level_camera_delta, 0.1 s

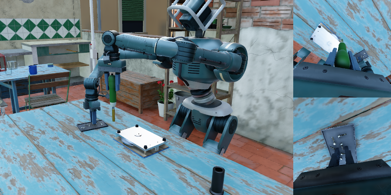R -282 537 1300, 0 100 0, 53 0 -85, 17. L -144 290 1082, 0 100 0, -94 0 34, 34. Base. Camera 567, 0 30 96, 100 -1 0

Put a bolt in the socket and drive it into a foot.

R501506499500500500494 L500499500500500500466
